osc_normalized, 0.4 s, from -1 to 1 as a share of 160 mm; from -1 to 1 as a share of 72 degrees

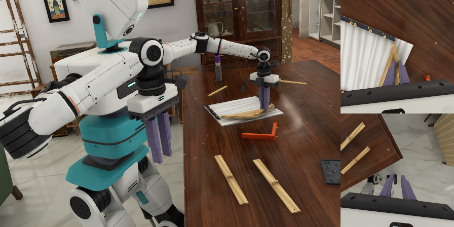R 376 -242 268, 0 0 -100, -16 -99 0, 27. L 386 646 40, 0 0 -100, 95 -32 0, 11. Base. Camera 795 -831 663, -50 78 -37, 86 49 -13

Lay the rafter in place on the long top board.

[0.000, 0.000, 0.000, 0.000, 0.000, 0.000, 0.58, -0.004, -0.004, -0.033, 0.000, 0.000, 0.000, 1.00, 0.000, 0.000, 0.000]
